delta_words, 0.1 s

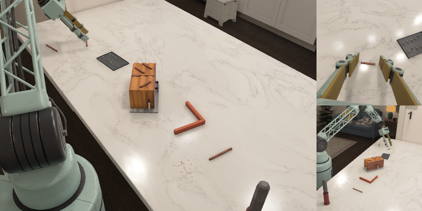R -397 759 1473, 57 81 13, 22 0 -98, 67. Base. Camera 822, 0 65 76, 100 0 0

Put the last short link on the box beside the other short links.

R right 3 up 2 away 1 tipnear 3 ccw 1 tipleft 14 B500500500
